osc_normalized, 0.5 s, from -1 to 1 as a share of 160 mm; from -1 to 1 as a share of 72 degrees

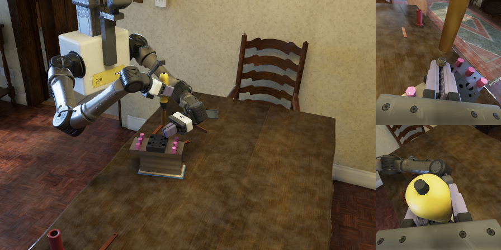R 605 -141 405, 15 87 -47, 98 -18 0, 35. L 607 -135 208, -17 -96 -23, -99 17 0, 5. Base. Camera 1512 -1136 1046, -54 67 -51, 77 64 4

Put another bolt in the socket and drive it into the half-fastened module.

[0.000, 0.000, 0.000, 0.000, 0.000, 0.000, 0.58, -0.007, -0.039, 0.039, 0.000, 0.000, 0.000, 1.00, 0.000, 0.000, 0.000]
